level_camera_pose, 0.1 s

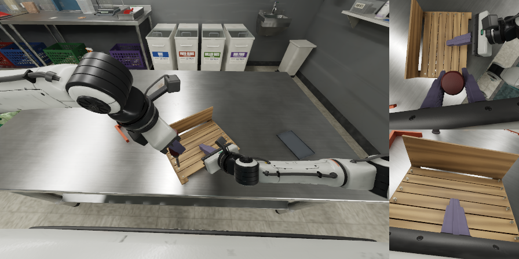R 36 508 309, -41 62 67, 85 0 52, 0. L -57 340 216, 25 94 23, 67 0 -74, 37. Base. Head 2 51. Camera 543, 0 78 63, 100 0 0
R509627327459562567585500552000 L486585304525594523567500426037 B500500500 E500500

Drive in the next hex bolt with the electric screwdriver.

R509628327460563567585500552000 L486585304525594523567500426020
